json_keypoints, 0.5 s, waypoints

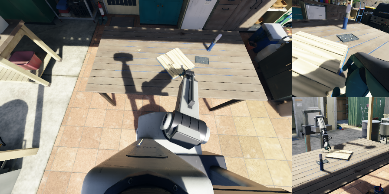R 613 -186 38, 35 30 -89, 53 -84 -7, 25, tips 16 17 107, 16 79 105, 6 36 86, -9 31 78, -18 32 70. Base. Camera 9 172 884, 36 1 -93, 3 -100 0
{"arm": {"points": [570.7, -221.5, 144.5, 600.9, -166.9, 39.5, 624.9, -205.1, 36.3], "thumb": [16.2, 17.3, 106.9], "index": [16.3, 78.8, 105.4], "middle": [6.0, 36.3, 86.2], "ring": [-8.6, 31.4, 78.1], "little": [-18.4, 32.0, 70.3]}, "base": [0.0, 0.0, 0.000]}

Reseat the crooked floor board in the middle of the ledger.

{"arm": {"points": [570.3, -222.6, 119.1, 599.3, -167.4, 14.1, 624.4, -205.1, 11.0], "thumb": [15.9, 17.6, 107.2], "index": [16.2, 78.7, 105.3], "middle": [5.9, 36.0, 86.0], "ring": [-8.4, 31.1, 77.1], "little": [-18.2, 32.4, 69.9]}}
